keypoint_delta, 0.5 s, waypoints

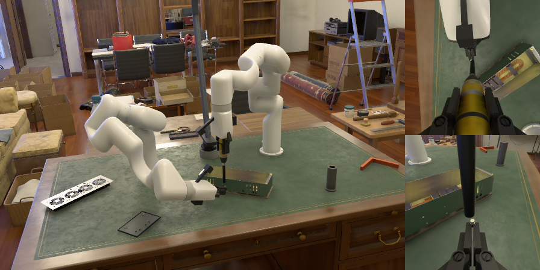R 33 782 1405, 82 31 48, 50 0 -87, 2. L 51 594 1420, 0 100 0, -42 0 91, 32. Camera 856, -2 36 93, 100 5 0

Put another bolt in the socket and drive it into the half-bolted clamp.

R500500500503500496498500504 L503512497513499471486500530
